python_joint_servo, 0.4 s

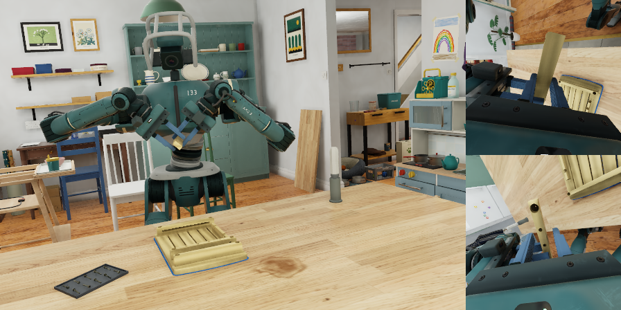R joints 80 38 -69 106 -74 65 64, 437 -4 288, 0 71 -71, 0 -71 -71, 38. L joints 58 28 -40 115 88 -87 73, 401 5 291, 0 -70 -71, 0 71 -70, 27. Torso joints 374. Base. Camera 1754 44 447, -98 9 -16, 11 99 -8
right.servo_j([1.403, 0.670, -1.210, 1.854, -1.298, 1.134, 1.120])
right.gripper.move(0.038)
left.servo_j([1.009, 0.488, -0.703, 2.005, 1.540, -1.519, 1.278])
left.gripper.move(0.027)
torso.move(0.374)
base.move(0.000, 0.000, 0.000)

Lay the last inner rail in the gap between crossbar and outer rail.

right.gripper.move(0.000)
left.gripper.move(0.000)
